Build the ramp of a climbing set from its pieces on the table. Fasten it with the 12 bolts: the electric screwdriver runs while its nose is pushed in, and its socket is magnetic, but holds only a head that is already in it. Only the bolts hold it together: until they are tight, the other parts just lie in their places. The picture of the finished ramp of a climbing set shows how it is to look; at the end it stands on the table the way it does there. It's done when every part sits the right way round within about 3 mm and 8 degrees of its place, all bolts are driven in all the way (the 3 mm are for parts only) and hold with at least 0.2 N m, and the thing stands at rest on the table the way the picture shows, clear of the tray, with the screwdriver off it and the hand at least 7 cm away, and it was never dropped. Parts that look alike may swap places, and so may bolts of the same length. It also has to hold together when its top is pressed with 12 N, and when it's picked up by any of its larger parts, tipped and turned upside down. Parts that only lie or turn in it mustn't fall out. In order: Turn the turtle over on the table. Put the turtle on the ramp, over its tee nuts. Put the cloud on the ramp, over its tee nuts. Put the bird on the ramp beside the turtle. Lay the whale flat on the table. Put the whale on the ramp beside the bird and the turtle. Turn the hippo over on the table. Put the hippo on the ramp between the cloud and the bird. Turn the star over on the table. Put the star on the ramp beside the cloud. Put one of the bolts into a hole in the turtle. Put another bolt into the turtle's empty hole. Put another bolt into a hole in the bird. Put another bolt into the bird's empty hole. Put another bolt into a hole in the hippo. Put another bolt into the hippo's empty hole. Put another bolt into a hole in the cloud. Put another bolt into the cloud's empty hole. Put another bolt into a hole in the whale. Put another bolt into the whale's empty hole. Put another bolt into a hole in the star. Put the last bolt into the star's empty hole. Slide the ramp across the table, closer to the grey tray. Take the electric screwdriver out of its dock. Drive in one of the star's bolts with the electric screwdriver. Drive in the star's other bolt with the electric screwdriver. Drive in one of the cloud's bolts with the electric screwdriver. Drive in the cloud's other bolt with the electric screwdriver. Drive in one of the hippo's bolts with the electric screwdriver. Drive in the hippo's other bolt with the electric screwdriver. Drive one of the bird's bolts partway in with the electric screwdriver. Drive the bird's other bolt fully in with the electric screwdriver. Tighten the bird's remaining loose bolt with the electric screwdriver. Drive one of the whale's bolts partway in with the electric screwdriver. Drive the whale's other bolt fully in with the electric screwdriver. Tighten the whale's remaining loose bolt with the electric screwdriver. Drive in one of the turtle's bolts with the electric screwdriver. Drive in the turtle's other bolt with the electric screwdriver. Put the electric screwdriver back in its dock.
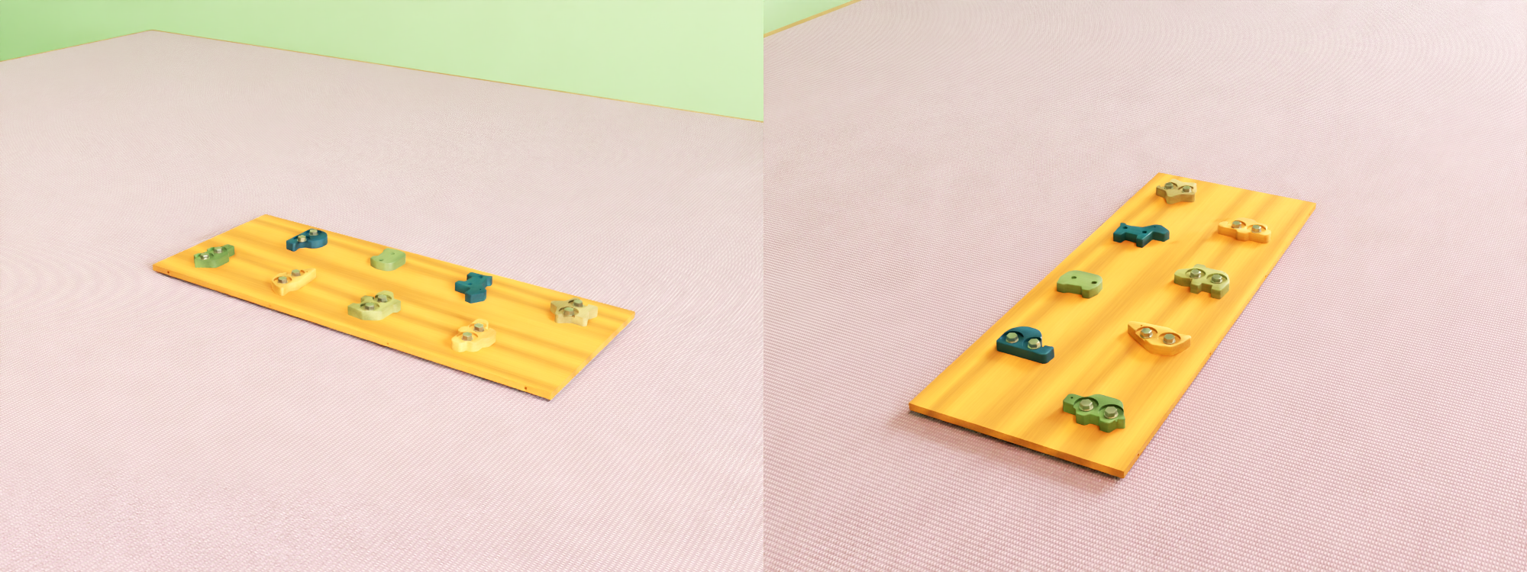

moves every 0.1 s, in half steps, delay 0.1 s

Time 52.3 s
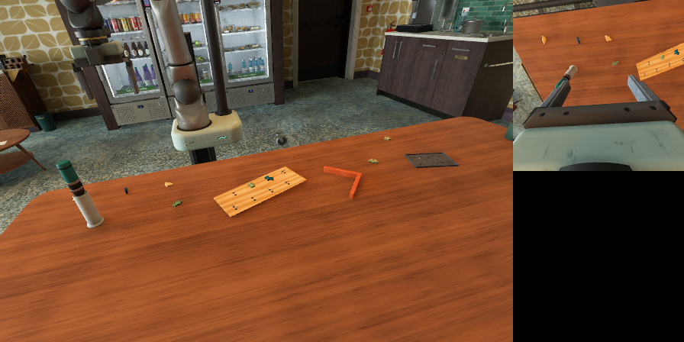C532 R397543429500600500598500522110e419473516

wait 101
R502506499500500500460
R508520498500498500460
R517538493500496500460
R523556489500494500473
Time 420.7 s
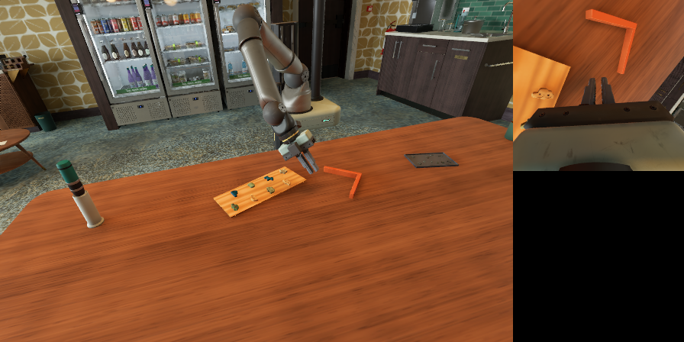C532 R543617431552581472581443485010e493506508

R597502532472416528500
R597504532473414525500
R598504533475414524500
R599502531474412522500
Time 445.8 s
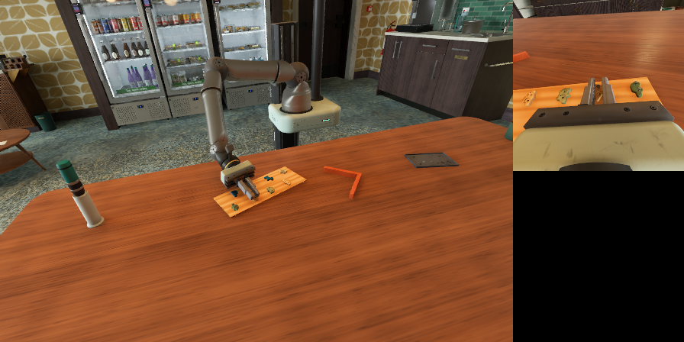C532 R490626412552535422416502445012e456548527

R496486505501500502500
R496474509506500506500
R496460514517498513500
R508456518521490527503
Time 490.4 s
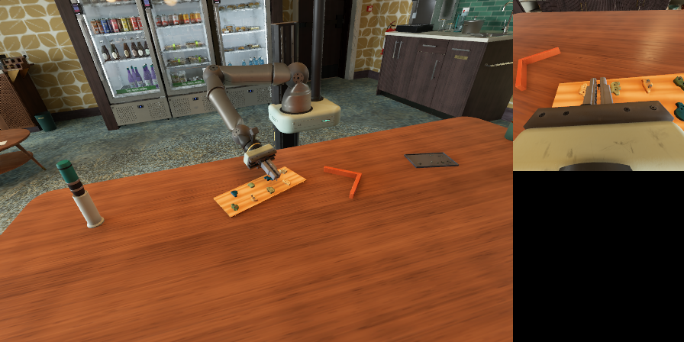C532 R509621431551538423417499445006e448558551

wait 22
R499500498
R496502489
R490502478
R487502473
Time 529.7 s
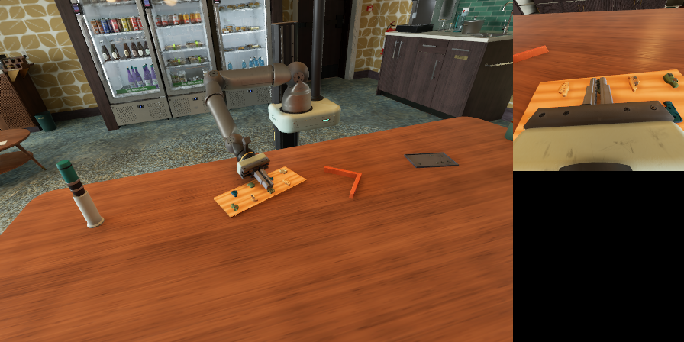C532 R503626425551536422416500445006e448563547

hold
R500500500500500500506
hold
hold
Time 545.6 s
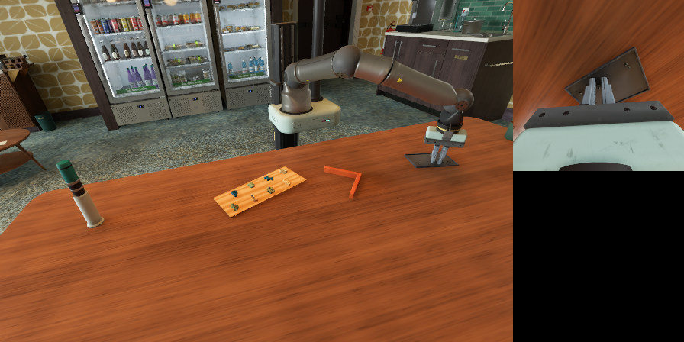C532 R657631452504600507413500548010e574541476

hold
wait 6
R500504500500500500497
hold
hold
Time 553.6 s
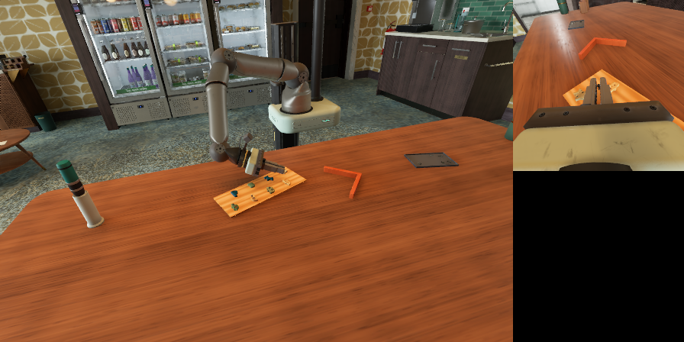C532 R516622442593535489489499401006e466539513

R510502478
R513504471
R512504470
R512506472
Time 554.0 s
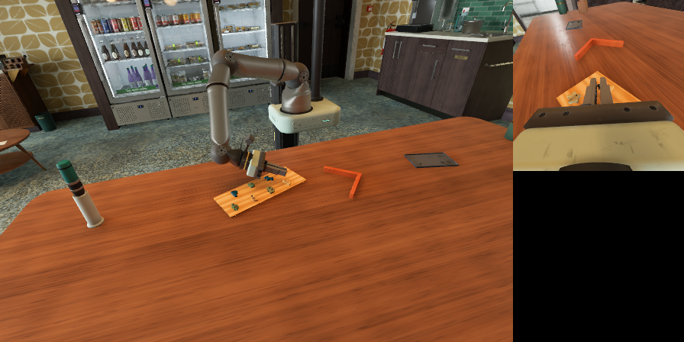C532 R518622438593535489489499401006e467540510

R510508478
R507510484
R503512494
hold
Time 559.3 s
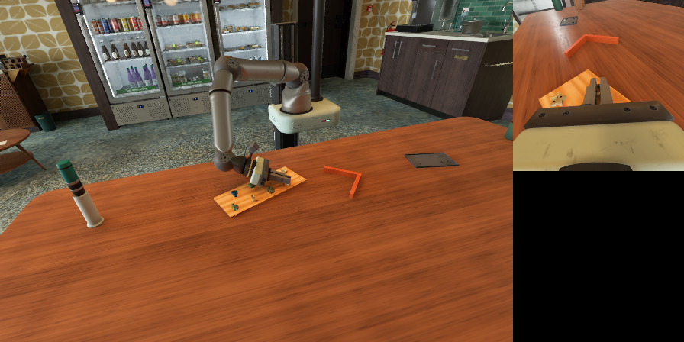C532 R520626433593536489489499401006e469544506

hold
R500500500502500499506
hold
hold
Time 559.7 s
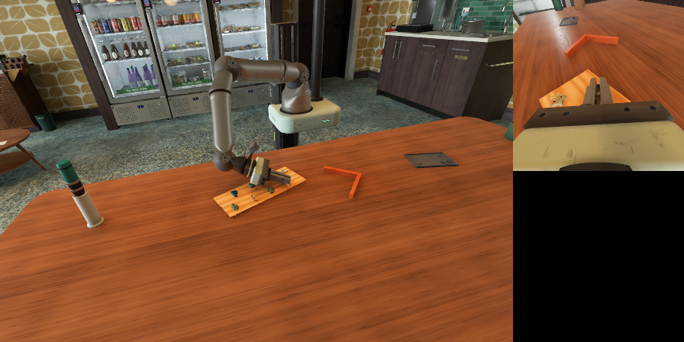C532 R520626433593536489489499401006e469545505

hold
hold
hold
hold
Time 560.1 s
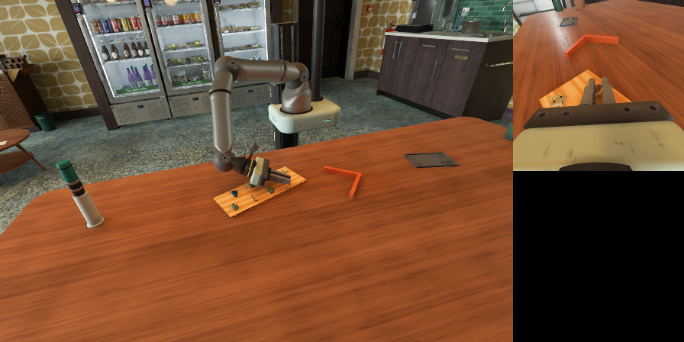C532 R520626433593535489489500401012e469545505

hold
hold
hold
hold
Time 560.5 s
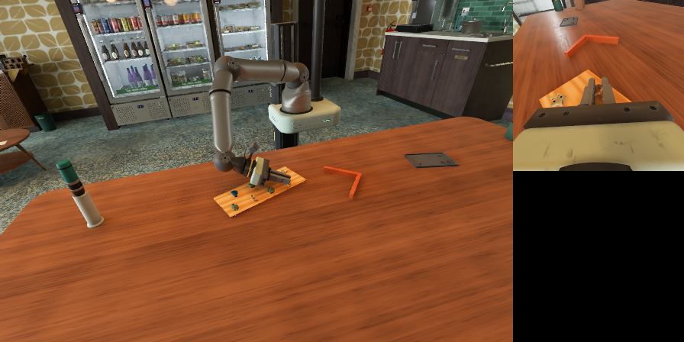C532 R520626433593535489489500401012e469545505

hold
hold
hold
hold
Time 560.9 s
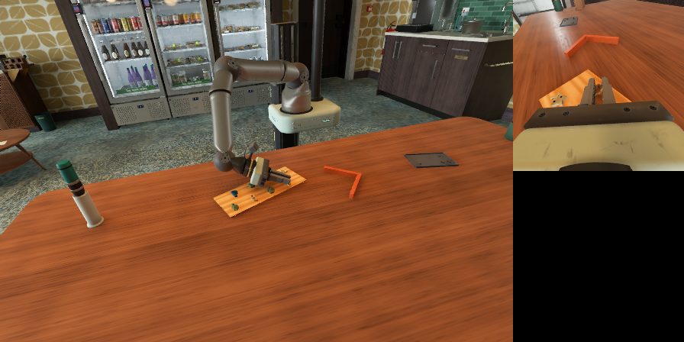C532 R520626433593535489489500401012e469545505

hold
R498498501
R494488501499500503500
R491474501500500507488
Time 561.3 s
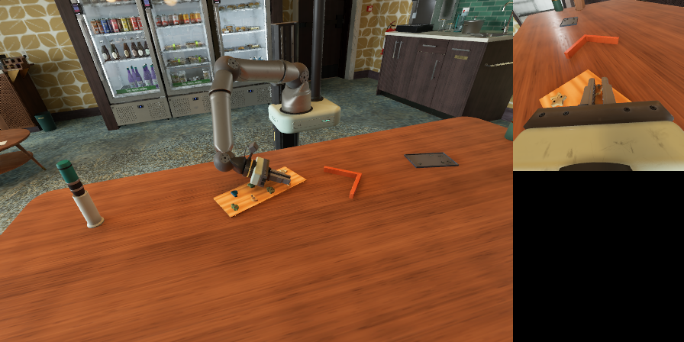C532 R520626433593535489489500401012e469545505

R491460501499498522500e515436510
R502456503495492535500
R542468513481476534500
R584488521468460528500
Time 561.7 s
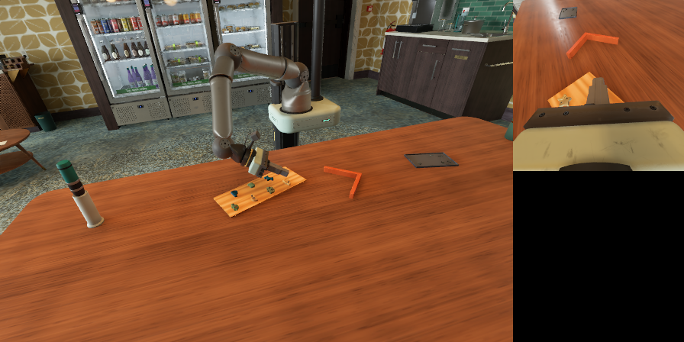C532 R519618434587549491492496400000e473531507

R599498523463452524500
R602500524461448520500e540468481
R604498523462446518500
R602496524462444515500
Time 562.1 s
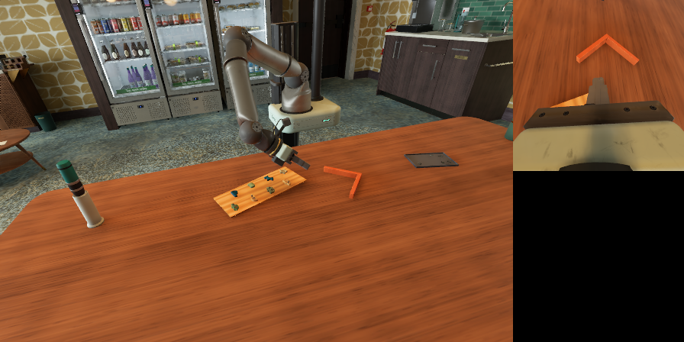C532 R539617438577564503528471409000e482521504

R602498524461442513500
R601498522463442512500
R602498524465442511500e556484472
R602500524465440511500
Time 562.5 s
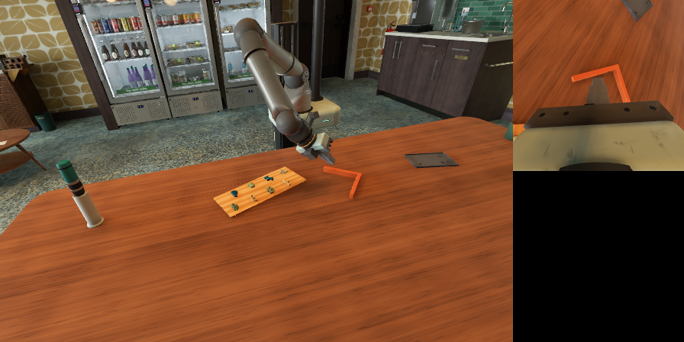C532 R562617443565574515566453441000e494516498

R599502523464438509500
R601504522466438508500
R598504522467438507500
R601504522469436506500
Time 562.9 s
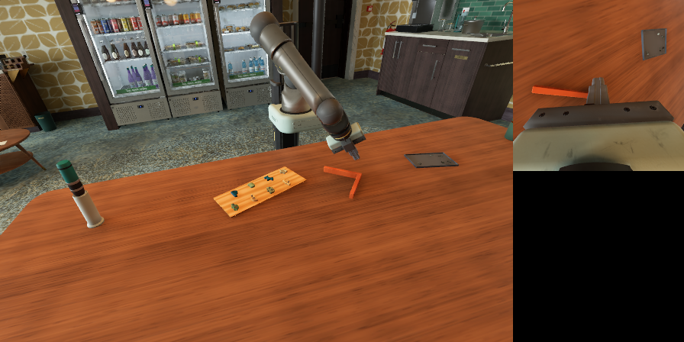C532 R584617449551583521586450492000e509513491

R601504522468436505500e576502472
R603502521470436504500
R604500523472436504500
R605500525472436504500
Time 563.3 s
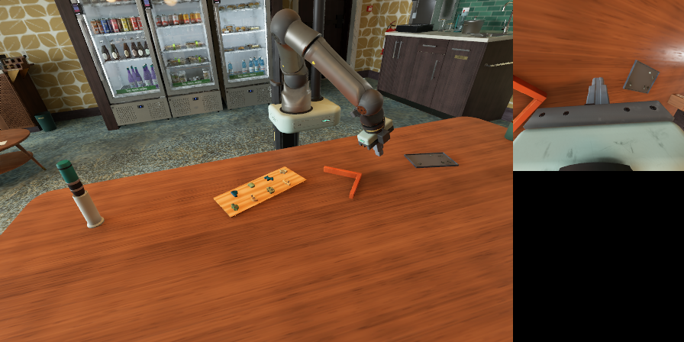C532 R606618453537590522578457545000e526513485

R601502522472436504500
R600504521472436504500
R601502522473436506500e591518493
R600500525475436505500
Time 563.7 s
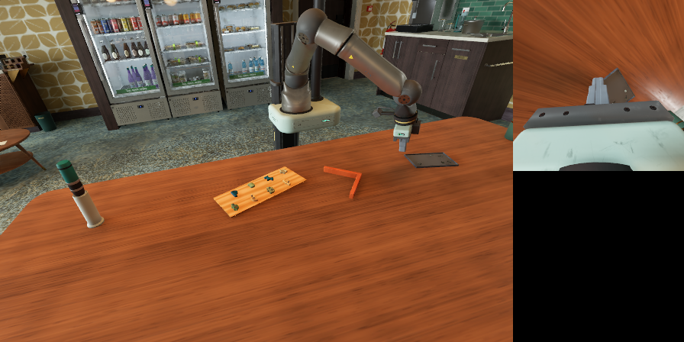C532 R626618458525595518551471581000e547514483

R602502524478436506500
R601504522478438506500
R595508524478444506500
R581514520482452506500
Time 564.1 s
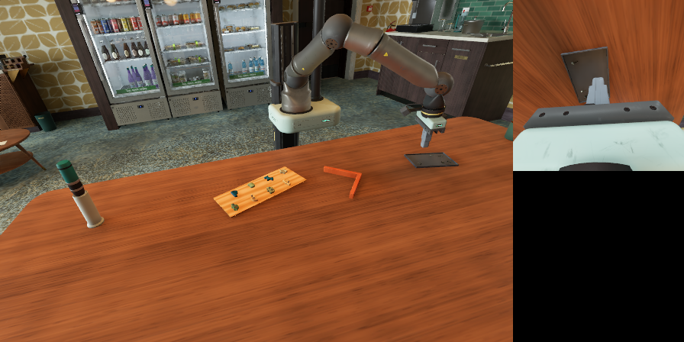C532 R652619464512599509500491600000e568520483

R551528512489470504500
R519536505494486501500
R504522502
hold
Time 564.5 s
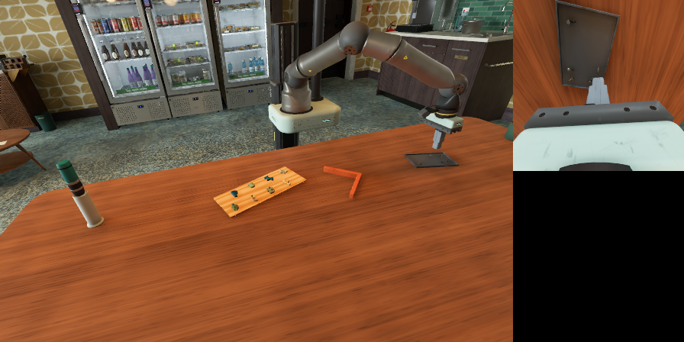C532 R664624467508600502476500597000e580525485

R500500500
hold
hold
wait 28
R497502499501500502500
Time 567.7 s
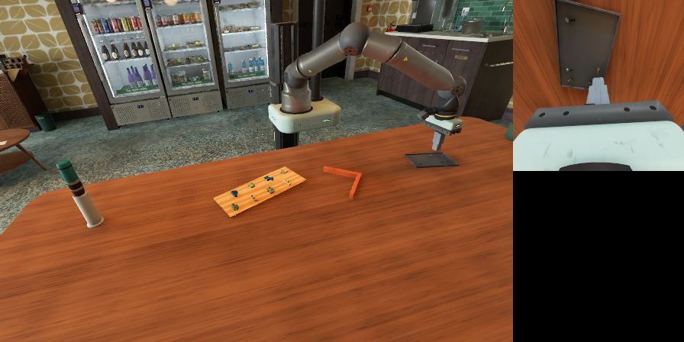C532 R664625467508600502476500597000e581526485

R488510500499500510500
R483516498496500514500
R487514501498502508500
R491510501500502504500
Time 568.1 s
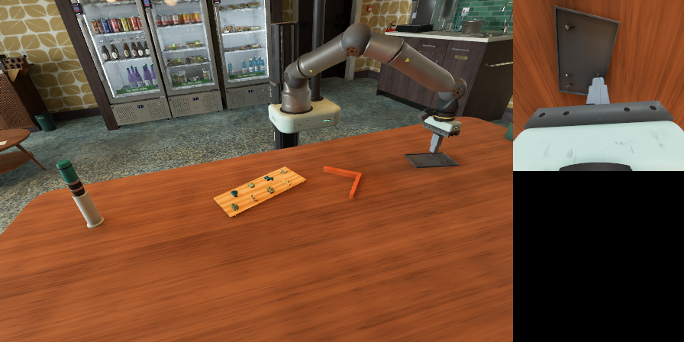C532 R661627467502600501476500597000e582526485

R496508500
R500508500e500508496
R499508498
R497506495
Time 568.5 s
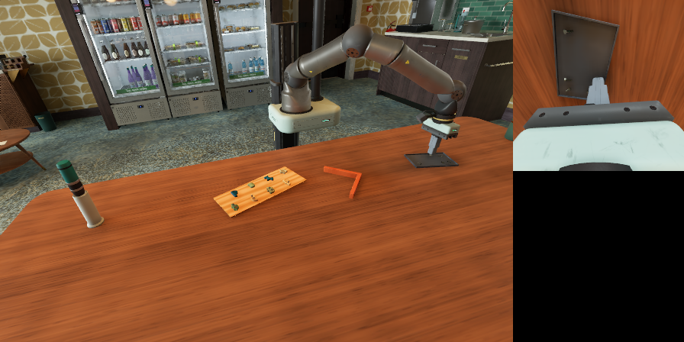C532 R660629467500600501476499597000e583527485

R493504492
R492502491
R491502489
R492502491
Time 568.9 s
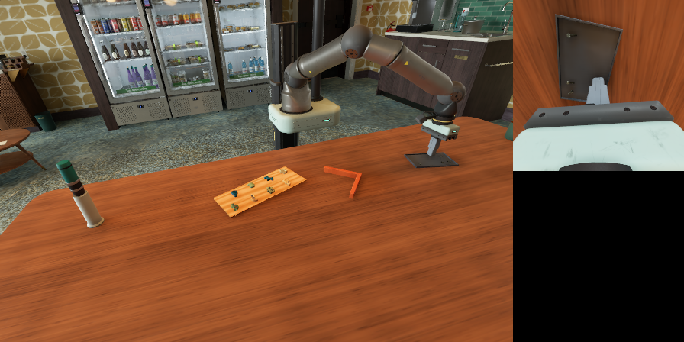C532 R659630465500600501476499597000e582528484

R494500494
R496498498
hold
R499498498
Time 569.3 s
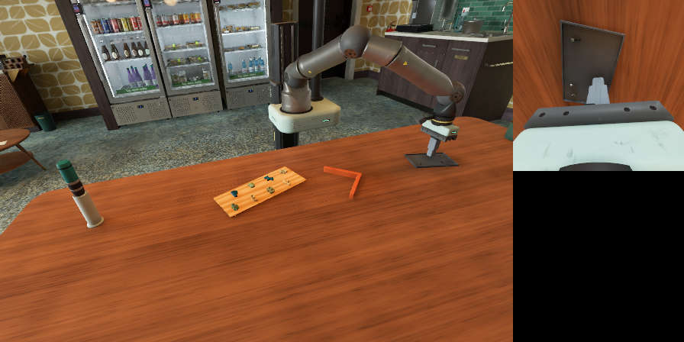C532 R658629464500600501476499597000e581528484

hold
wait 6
R500500500500500500514
R503492501499500498510
R505482501
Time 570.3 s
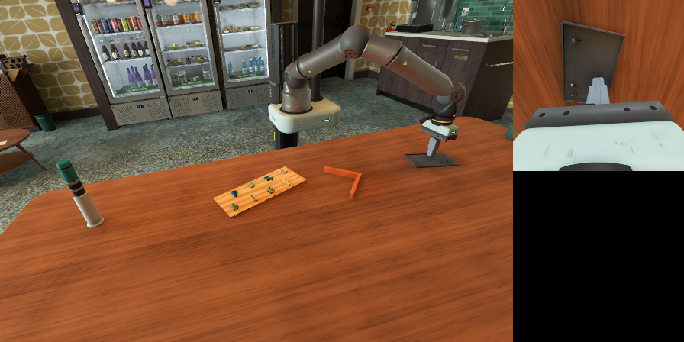C532 R658629464500600501476499597000e581528484

R512480505501498495500
R523482508505496488500
R520488507503498489500
R511496503
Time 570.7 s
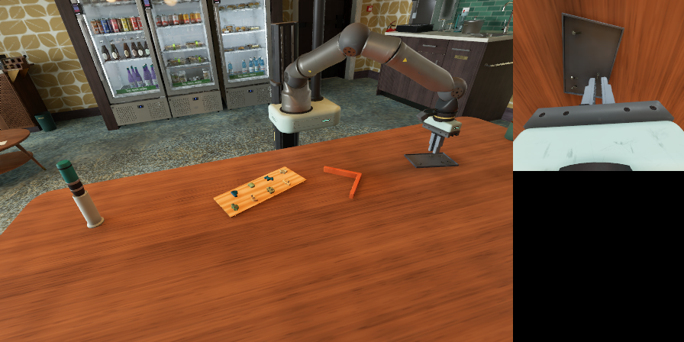C532 R660626465504600502475499597010e580526484

hold
R500500500
hold
hold
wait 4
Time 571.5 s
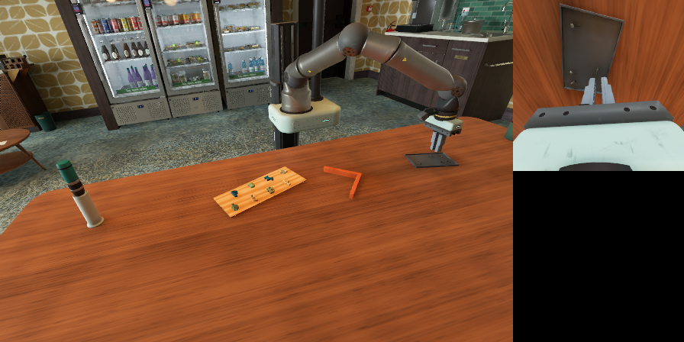C532 R662625465507600502475500597010e579526484

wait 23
R495504499500508500500
R485512497500526500500
R476518498500538500500
R476520498499542498500e489490502
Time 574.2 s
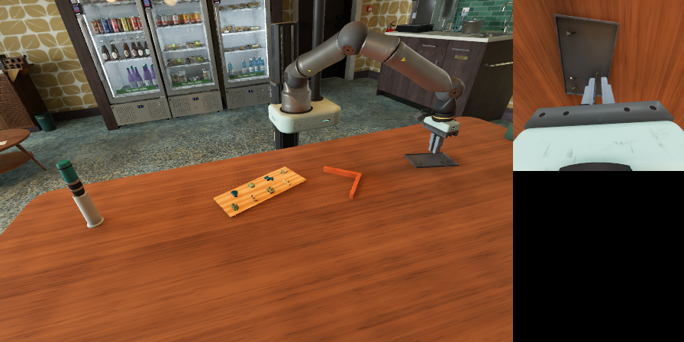C532 R660627465508600501487500599010e579525484

R480520498499534498500
R490516499500518500500
R498512501
R500510500
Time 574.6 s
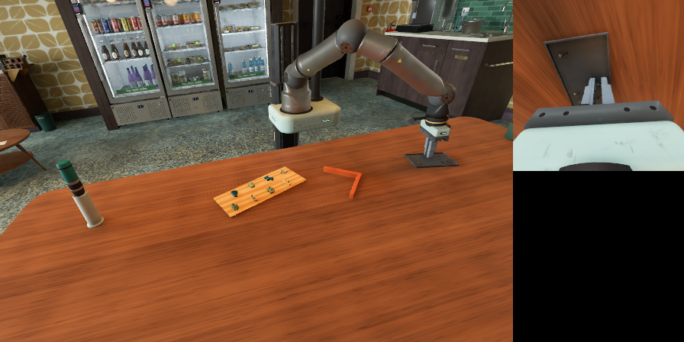C532 R657630465508600499507500600010e578524485

hold
hold
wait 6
R502502499500500500497
R502502499500500500507
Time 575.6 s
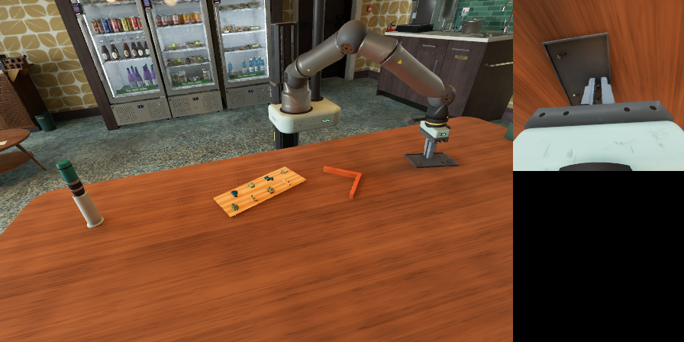C532 R657631465508600500507500600010e578524485

R499502498500500500507
R499502498500500500507
hold
hold
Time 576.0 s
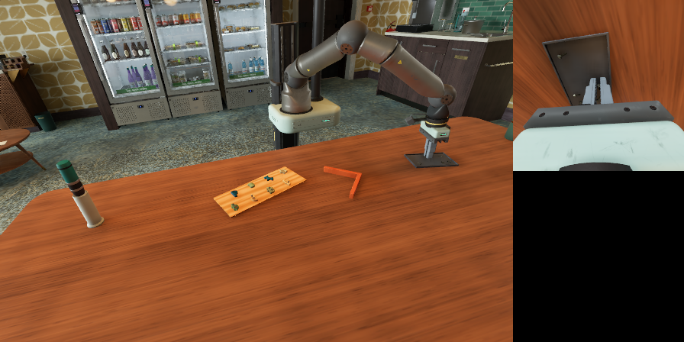C532 R657631464508600500507499600007e578524484

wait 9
R500502500500500500504
R500492500
R500476500
R501458502
R498450501500502500500
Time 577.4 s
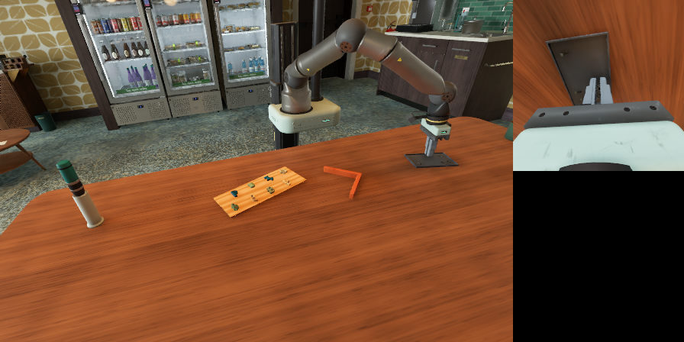C532 R657628464508600500507500600006e577523485

R470454496502526492500
R434466490504554484500
R409480486509570479500
R402490487512578477500
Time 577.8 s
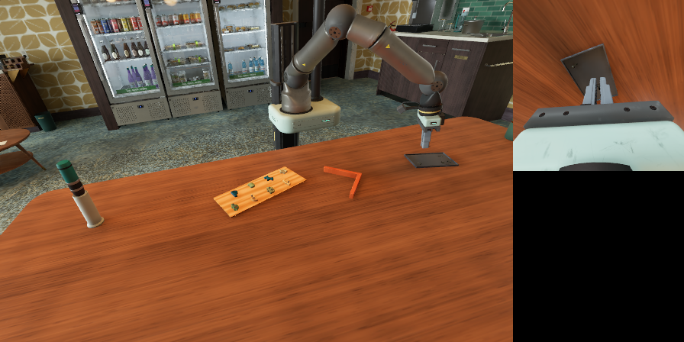C532 R647619463516599498534496594006e569513488

R402494487514582476500
R405496488515582475500
R404496486517582474500
R403494485519582473500
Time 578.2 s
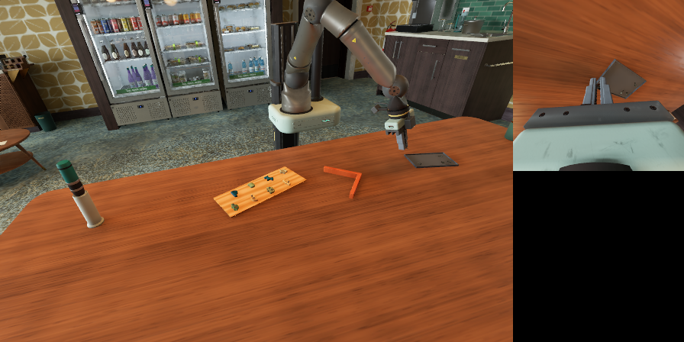C532 R626618460533594493580476555006e552500494

R400496484522580471500
R398500483522580471500
R399500485523580468500
R402500487524578465500
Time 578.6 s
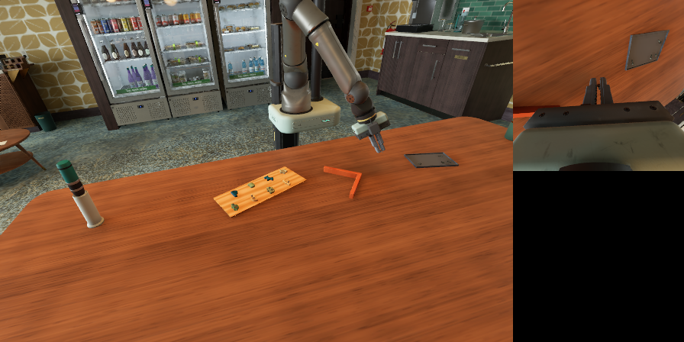C532 R603617457546587483588453494006e533496499

R403498485525578463500
R406498485525578463500
R405498484525576460500
R404496482526574457500
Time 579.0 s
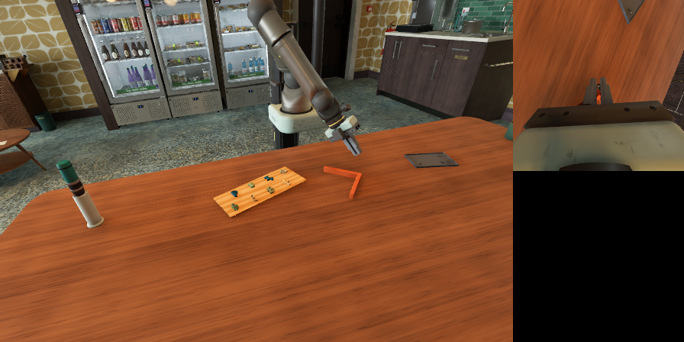C532 R582616454555577468551439439006e505501504

R402496483525572455500
R401498486524570454500e369578574
R400500487524568449500
R399500485523568447500
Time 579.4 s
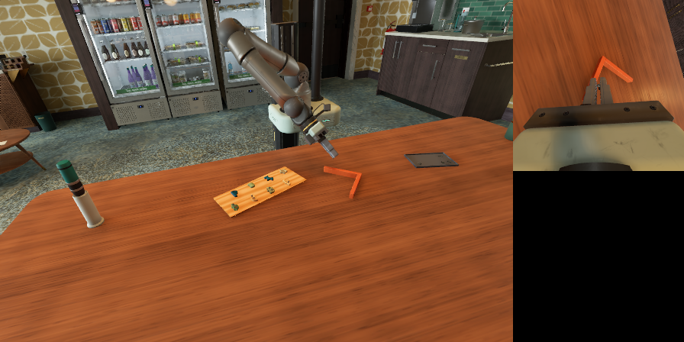C532 R560616450557566451489447416006e476515518

R400498484522564446500
R404498486521562444500
R408502489515556445500
R415506489510546450500
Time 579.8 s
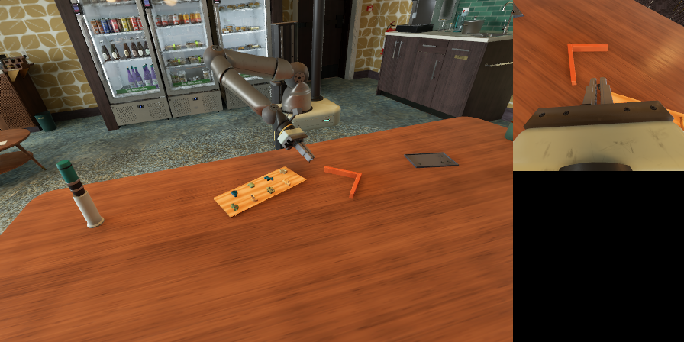C532 R539615447554552433433478429006e454538540

R431514489506530462500
R450522490498516476500
R464526491492508486500
R475526493492504491500
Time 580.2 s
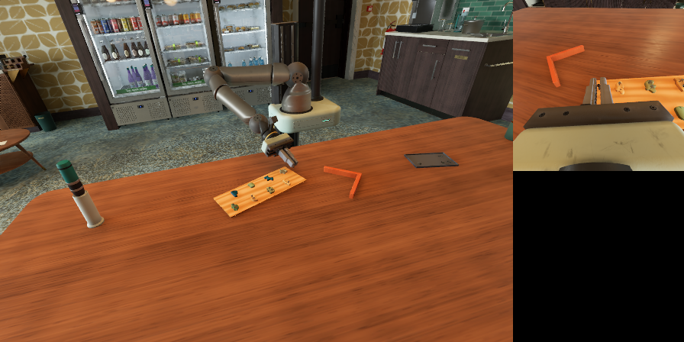C532 R525619445551539423417499444006e447561558

R486520496495502496500
R496508500497500499500
hold
hold
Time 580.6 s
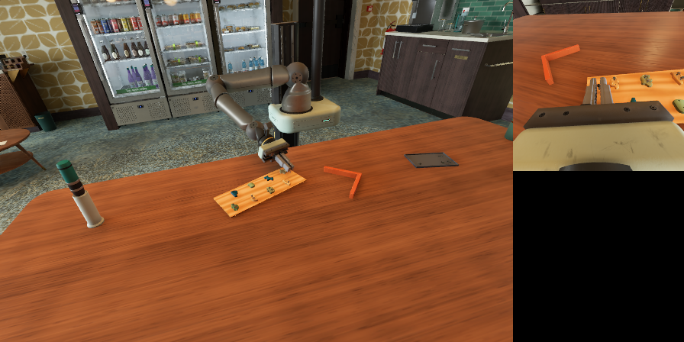C532 R522622444551535422416499445006e447571562

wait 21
R498500497
R492500486
R489502477
R487502473
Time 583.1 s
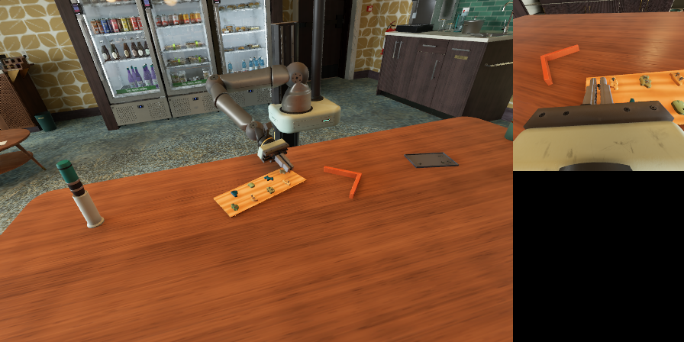C532 R522622443551535422416499445006e447570561

R484502472
R484506472
R489508477499500498500
R495510487
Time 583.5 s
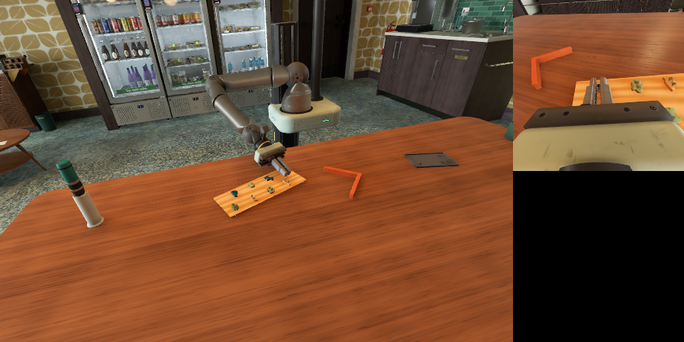C532 R518623437551535422417499445006e447570557

R495512496
R497508499
hold
hold
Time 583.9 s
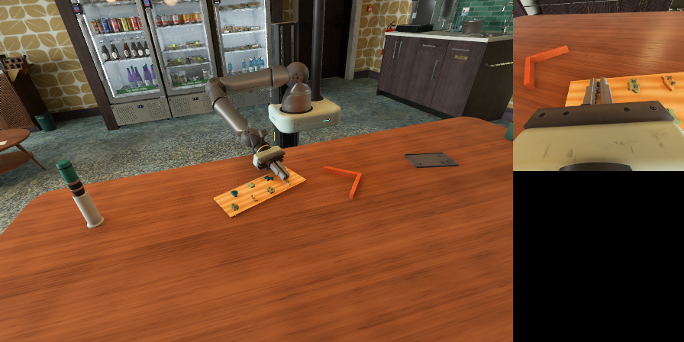C532 R518625435552534421417499445006e448572556

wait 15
R500500500502500499500
R500500500502502496500
hold
R500502500501500497500
